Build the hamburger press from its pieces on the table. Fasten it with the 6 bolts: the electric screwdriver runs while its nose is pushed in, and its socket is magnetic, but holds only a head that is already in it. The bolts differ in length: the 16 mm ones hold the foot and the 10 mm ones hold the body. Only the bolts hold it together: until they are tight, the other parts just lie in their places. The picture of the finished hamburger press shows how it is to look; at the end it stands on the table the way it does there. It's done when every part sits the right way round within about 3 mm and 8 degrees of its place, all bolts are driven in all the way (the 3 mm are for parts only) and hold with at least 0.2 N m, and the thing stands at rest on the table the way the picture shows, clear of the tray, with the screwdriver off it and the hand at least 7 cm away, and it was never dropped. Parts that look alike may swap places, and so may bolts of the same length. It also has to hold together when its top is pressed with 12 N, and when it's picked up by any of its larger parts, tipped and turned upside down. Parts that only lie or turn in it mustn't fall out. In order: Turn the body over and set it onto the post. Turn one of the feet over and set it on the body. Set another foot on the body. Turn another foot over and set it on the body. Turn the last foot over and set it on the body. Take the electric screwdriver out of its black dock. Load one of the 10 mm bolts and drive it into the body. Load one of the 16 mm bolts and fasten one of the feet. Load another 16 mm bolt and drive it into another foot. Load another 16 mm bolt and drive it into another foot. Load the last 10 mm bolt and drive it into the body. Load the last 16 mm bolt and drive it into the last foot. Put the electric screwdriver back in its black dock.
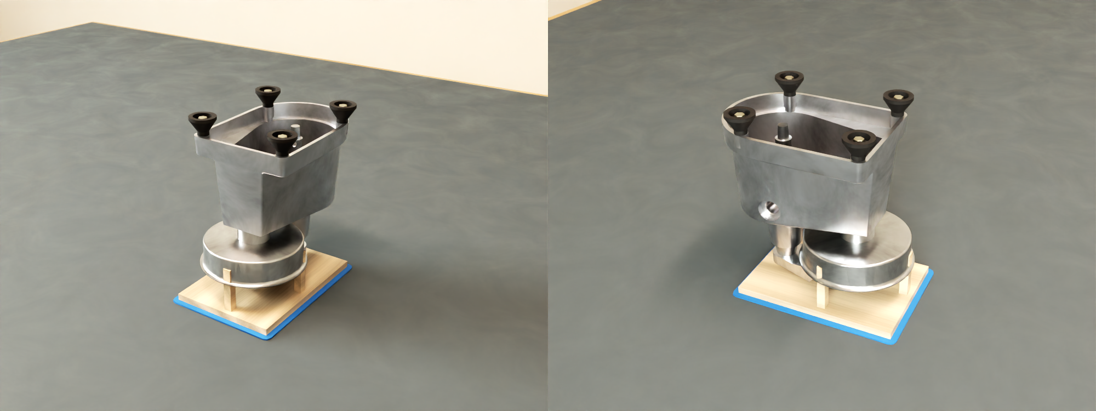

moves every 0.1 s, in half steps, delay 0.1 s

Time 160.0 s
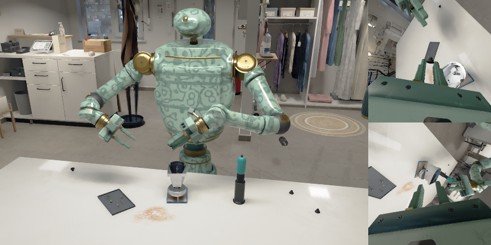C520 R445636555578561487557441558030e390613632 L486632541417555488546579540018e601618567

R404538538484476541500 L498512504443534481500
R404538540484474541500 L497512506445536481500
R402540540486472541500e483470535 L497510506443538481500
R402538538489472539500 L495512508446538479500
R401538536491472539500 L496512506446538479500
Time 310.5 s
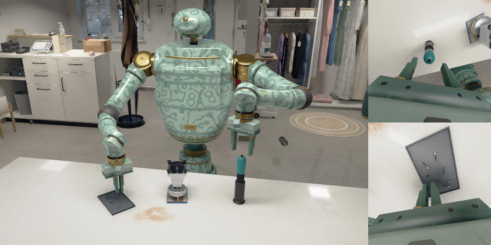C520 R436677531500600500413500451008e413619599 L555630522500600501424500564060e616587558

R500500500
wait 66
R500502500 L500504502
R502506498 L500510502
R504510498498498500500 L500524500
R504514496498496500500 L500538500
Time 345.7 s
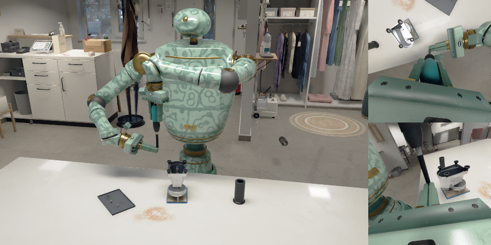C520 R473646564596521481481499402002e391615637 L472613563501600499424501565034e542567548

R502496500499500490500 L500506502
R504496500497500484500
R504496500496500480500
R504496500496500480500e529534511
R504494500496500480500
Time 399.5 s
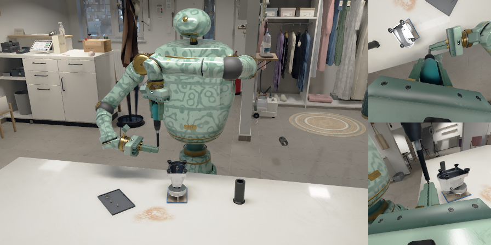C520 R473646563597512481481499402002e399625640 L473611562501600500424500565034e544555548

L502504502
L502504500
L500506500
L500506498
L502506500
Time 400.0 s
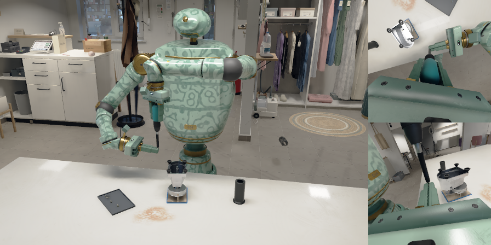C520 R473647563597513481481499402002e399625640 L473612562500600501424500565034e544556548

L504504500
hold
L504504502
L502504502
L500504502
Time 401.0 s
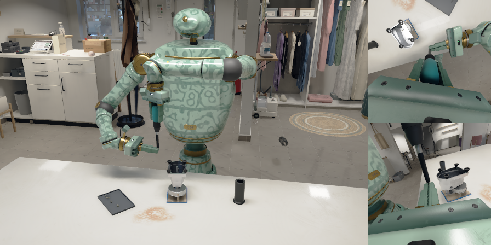C520 R473646563597513481481499402002e399625640 L473613562500600501424500565034e544557548

L500506500
L500506502
L500508502
R502496502497500494500
R504496500495500486500
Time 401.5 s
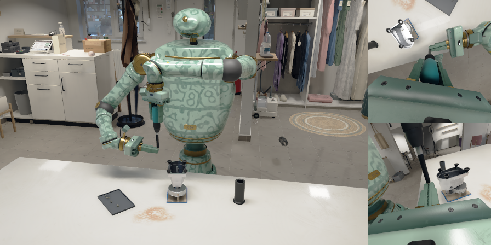C520 R473647563597513481481499402002e400625641 L473613562501600501424500564034e543557548

R502494500496500482500
R502496502497500484500
R502496502497500488500
hold
L500500500
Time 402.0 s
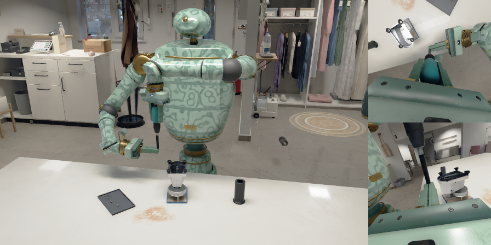C520 R473646563598500480480498402001e404629641 L473614562501600501424500565034e543557548

L500498500
L500496500
L502496500
L502496500
hold
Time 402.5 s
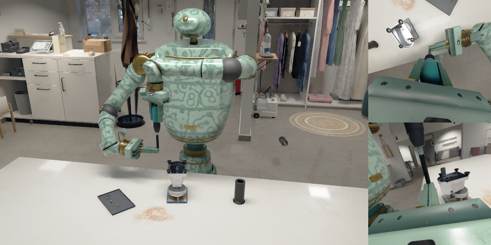C520 R473646563598500480480498402001e404629641 L473613562501600501424500565034e544557548

hold
hold
hold
hold
hold
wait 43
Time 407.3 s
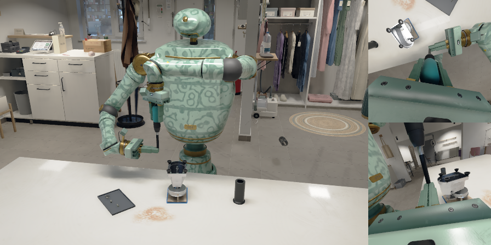C520 R473646563598500480480498402001e404629641 L473613562501600501424500565034e544557548

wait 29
R502500500500500500515
R502500500500500500508
hold
hold
R498498502
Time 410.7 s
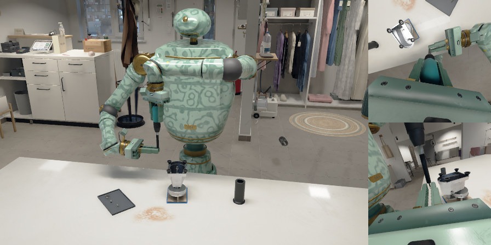C520 R474646563598500480480498402008e404629641 L473613562501600500424500565034e544556548

R492498503
R484500505498500502500
R474502504494500503500e496496506 L500496502
R470504501487498507500 L500494500
R466504499475498514500 L502492498
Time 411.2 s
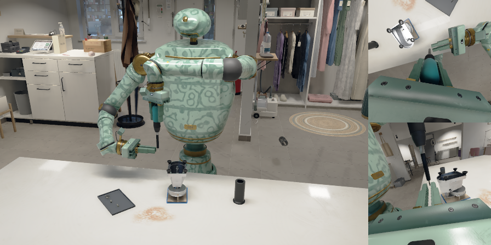C520 R469646564598501480480495402008e403628642 L473613562501600500424500565034e544556548

R468506495464498519500 L506490495
R475508490452496524500 L513488485
R483508487443492529500 L522490474
R487508485439490531500 L534494459
R487508485439488531500 L543496447
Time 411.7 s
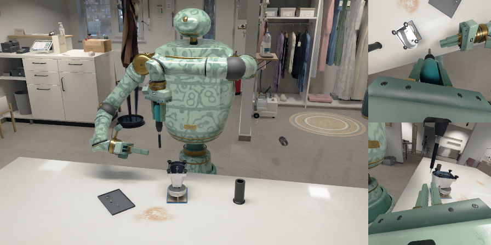C520 R462649561597516482493447415008e402627641 L477611556500600500424500565034e549556546

R487510483439486531500 L551498440e554516484
R487510483439484531500e513510487 L556498437
R487510483441482531500 L558498435
R487510483441480533500 L558500433
R485508483443478531500 L556500437
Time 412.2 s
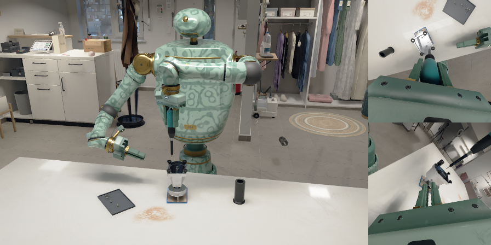C520 R458652556593532483521414453008e404629638 L490611540500600500424500565034e561559543

R485510485445474531500 L551502444
R485510485445472531500 L542504453498500500500
R485510483445470529500e514508479 L531508467
R483510483445468529500 L520510480
R485510483447464530500 L511510489
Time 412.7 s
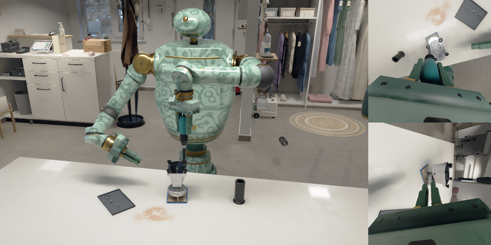C520 R454655551586549485551414509008e406630633 L501613527500600500424500565034e572562542

R485510485449462532500 L504506496
R485510485449462530500 L500502500
R485508485451460528500e512502479 L500500502
R483508485453458528500
R483508485455454530500
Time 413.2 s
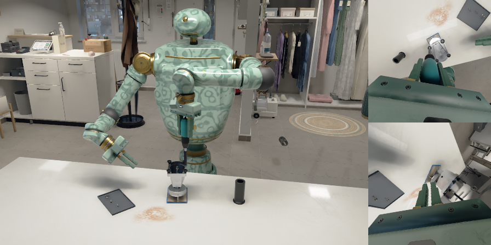C520 R450657546575565487556447563008e409630626 L502615526500600500424501565034e573563542

R485508485457454530500
R485508483457452528500e512500475
R485508483460450527500
R485508485462448527500
R483508485464446527500
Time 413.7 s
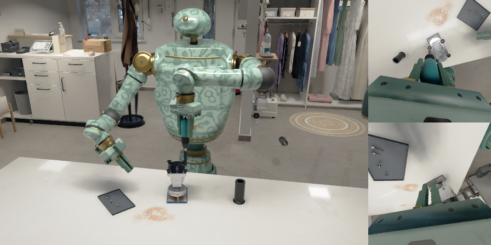C520 R446660541561578490527491596008e411630620 L502615526500600500424501565034e573563542

R483506485466446527500e512498473
R483506485470444528500
R483508485472444528500
R483508483472442526500
R483506485474440524500e514496475
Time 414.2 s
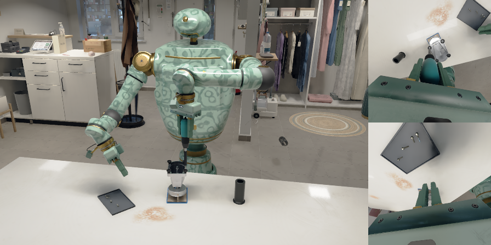C520 R441662536543590493468522592008e414628611 L502615526500600500424500565034e573563542

R483506485476438524500
R483506485478438524500
R483506485482438525500
R483504485484436523500
R483504485486436523500e514494477
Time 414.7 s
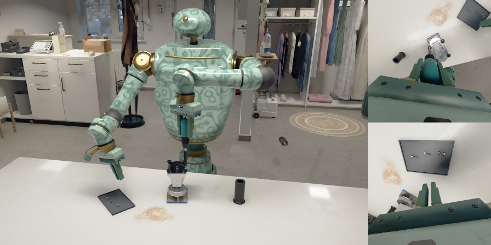C520 R437664532526597497418524552008e417626605 L502615526500600500424501565034e573563542

R483504485488436523500
R483504485490434521500
R483506485494434522500
R481508482496438520500
R481512482496446518500
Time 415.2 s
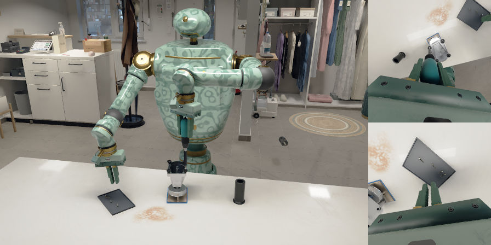C520 R432666528507600499400507495008e419623599 L502615526500600500424501565034e573563542

R483518483497454514500
R485528485499466510500
R489534489499480506500
R495536494500490504500
R498530498
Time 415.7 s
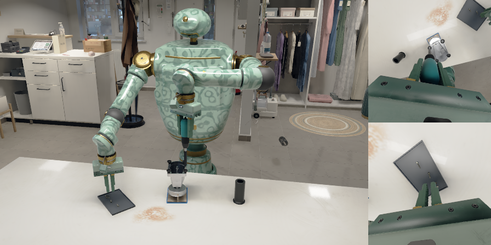C520 R429673524499600500405499468008e421622596 L502615526500600500424500565034e573563542

R500522500
R500514502
hold
hold
hold
hold
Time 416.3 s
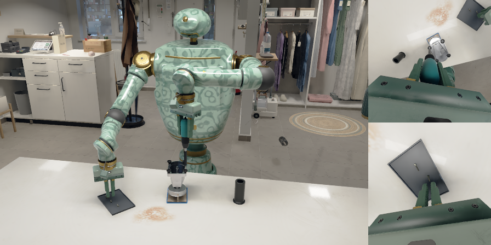C520 R429677524499600500405499468008e422622596 L502615526500600500424500565034e573563542

hold
hold
hold
hold
hold
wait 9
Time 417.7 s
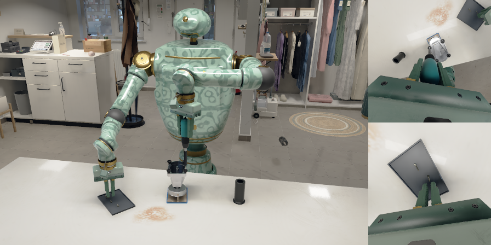C520 R429677524499600500405499468008e422622596 L502615526500600500424500565034e573563542

hold
hold
hold
hold
hold
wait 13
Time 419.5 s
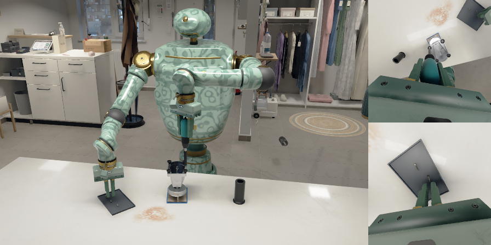C520 R429677524499600500405499468008e422622596 L502615526500600500424500565034e573563542

hold
hold
hold
hold
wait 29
R500500500
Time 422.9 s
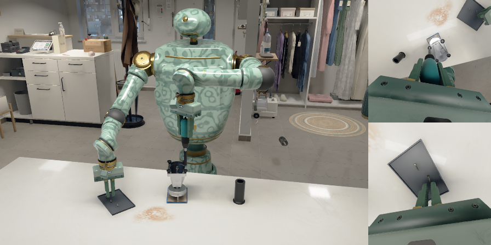C520 R429677524499600500405499468008e422622596 L502615526500600500424500565034e573563542

R500504498 L500500500
R500510496 L498504500
R501514494498500500500 L498506500
R501516492 L500504502
R502514496 L502504502
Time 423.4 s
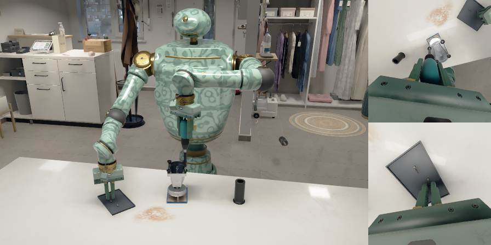C520 R429680523499600499405499468008e423622595 L502616526500600500424501565034e573564542

R502510498 L502506502
R502508500 L500506500
hold
R500500502 L500500502
R500500502500500498492
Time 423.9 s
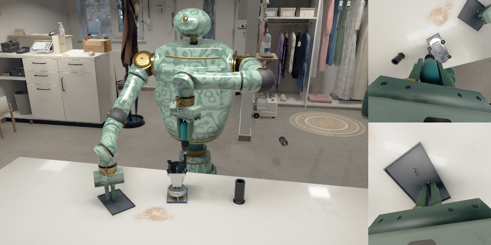C520 R429682522499600499405499468008e424622594 L502618526500600500424500565034e573565542

hold
hold
hold
hold
hold
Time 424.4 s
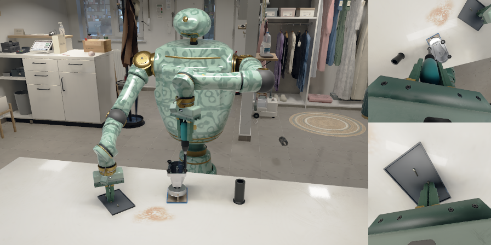C520 R429682522500600499405500468002e424622594 L502618526500600500424500565034e573566542

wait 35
L498498500
L498502500
L498506502
L500506502
L500502500
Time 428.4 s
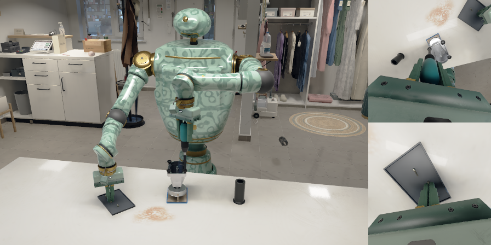C520 R429682522500600499405500468002e424622594 L501619526500600500424500565034e572566542

L500500498
L500500498
L502500500
L504500500
L504500502
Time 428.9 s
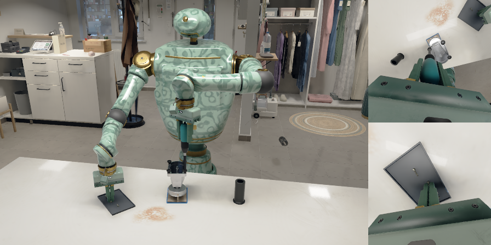C520 R429682522500600499405500468002e424622594 L502619526500600500424500565034e572567542

L502500504
L500498504
L498498504
L496498502
L496498500
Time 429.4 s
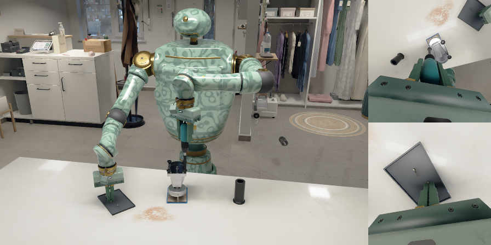C520 R429682522500600499405500468002e424622594 L502619526500600499424501565034e573566542

hold
L498500498
L500498496
L502498498
L504498500
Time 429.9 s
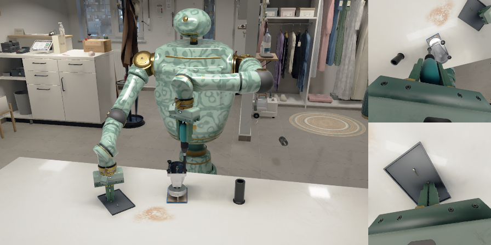C520 R429682522500600499405500468002e424622594 L501619526501600500424500565034e572566542

hold
L500500502
hold
hold
hold
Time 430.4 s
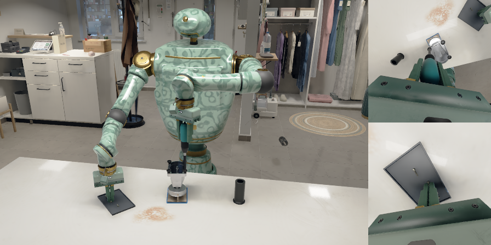C520 R429682522500600499405500468002e424622594 L501619526500600500424500565034e572566542

hold
hold
Le500446504
hold
hold
hold
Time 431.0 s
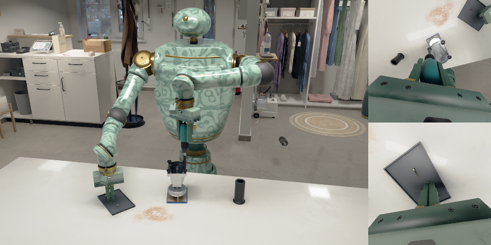C520 R429682522500600499405500468002e424621594 L501619526500600500424500565034e572560542

hold
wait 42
R500498502
R500492502 L500502500
R500486502 L500506500
R502476502 L500510500
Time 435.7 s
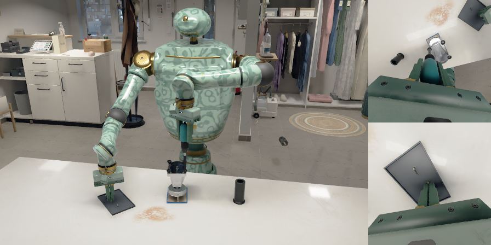C520 R429681523500600499405500468002e423621595 L501619526500600500424500565034e572560542

R504468504500504500500e497508506 L500510500
R507466509500512498500 L500510500
R511468513501522494500 L500510500
R515472517501534490500
R516480519501546486500
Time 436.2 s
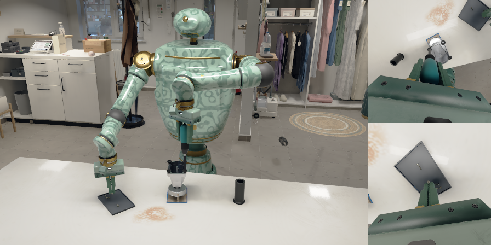C520 R431673525503600498402502479002e422623597 L501620526501600500424500565034e572561542

R516486519503556484500
R517488517506562482500 L500508500
R519490518508564481500
R517490515508564481500
R517490517510564479500 L500508500
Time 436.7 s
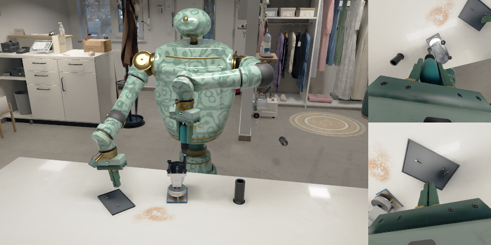C520 R435669529517598497407517533002e421627602 L501621526501600500424500565034e572561542

R517488517512564479500e500512520
R517490517516564479500 L500508498
R517490517518562479500
R515490517520562478500 L500510500
R515488517520560478500
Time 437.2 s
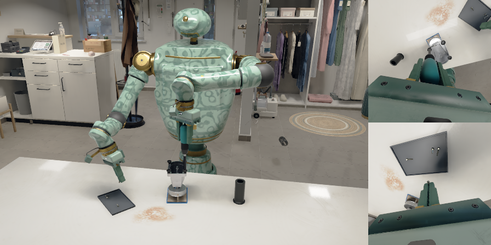C520 R439666534533594494447524581002e420630608 L501621526501600500424500565034e572561542

R517488517522560478500e496510522
R517490517526558476500
R517490515528558476500
R515490515528558476500
R517488517530556476500
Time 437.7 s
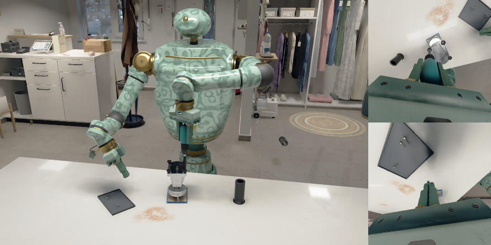C520 R443663539550586491508506600002e417632615 L501621526501600500424500565034e572561542

R517488517532554475500e494506522
R519488516534554475500
R519488516536552475500
R517488517538550475500
R514488519538550473500
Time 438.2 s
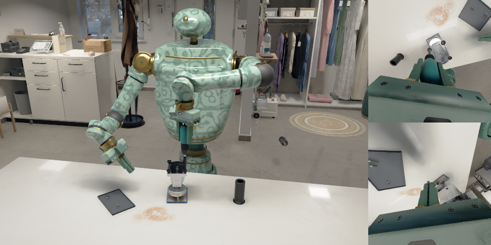C520 R447661543562578489548473583002e415632620 L501621526501600500424500565034e572561542

R514488519540548473500e492502525 L500508498
R514486519542546474500
R517486517544544474500
R515488517545542472500
R513486517547540472500e492500521 L500508500
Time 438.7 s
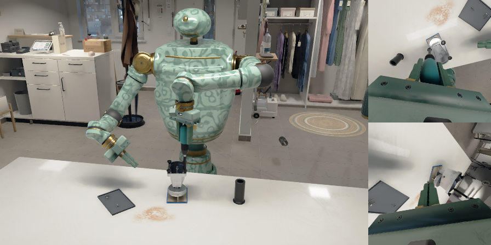C520 R451658548575565487564434539002e412632627 L501621526501600500424500565034e572561542

R515486517549540472500
R517486517549538472500
R515486517551536472500
R515486517553534472500 L500508500
R515488517553532472500e492498521
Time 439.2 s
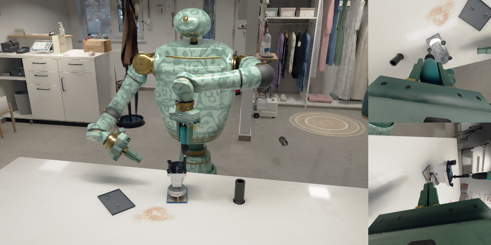C520 R455654554585551485548414481002e409632633 L501621526501600500424500565034e572561542

R515486517553530470500
R515486517553528470500
R513486517555526473500
R512488519557524471500e492494521
R512486519559522471500 L500508500
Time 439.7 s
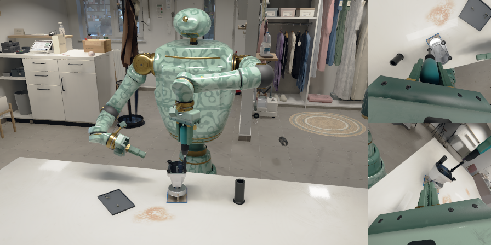C520 R459650559592536483515429431002e406630639 L501622526501600500424500565034e572561542

R515488517559520471500
R515488517559518471500
R515488515557516471500e495498516
R517488513550512474500
R521490510542510477500
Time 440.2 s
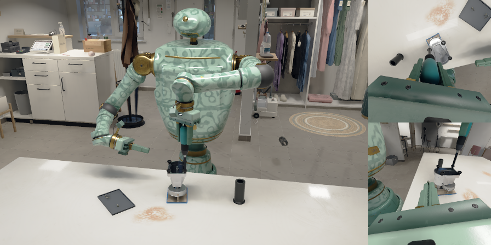C520 R464647564596519482487475404002e403628644 L501622526501600500424500564034e572561542

R528494506534506483500
R532498505523504488500
R530500499512502495500
R526500496
R520500496500500500500
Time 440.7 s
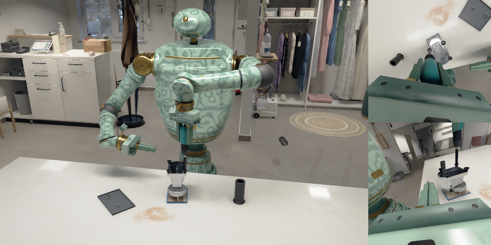C520 R471646564597513481481499402002e404629645 L501622526501600500424501565034e572561542

R512502497
hold
hold
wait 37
L502504498
L502496498
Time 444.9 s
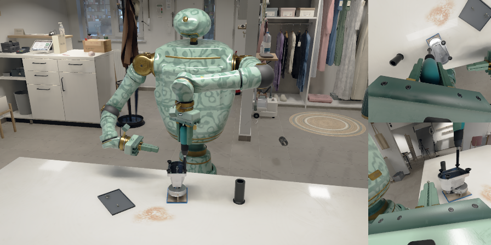C520 R473646564597513481481499402002e405630644 L501622526500600500424500565034e572561542

L498486504
L491476509
L482460523
L473450538
L464456551
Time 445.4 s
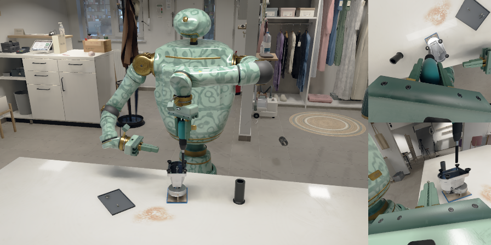C520 R473646564597513481481499402002e405630644 L499616529500600500424501565034e571558542

L455468558
L450478564
L446486568
L446492572
L448498572
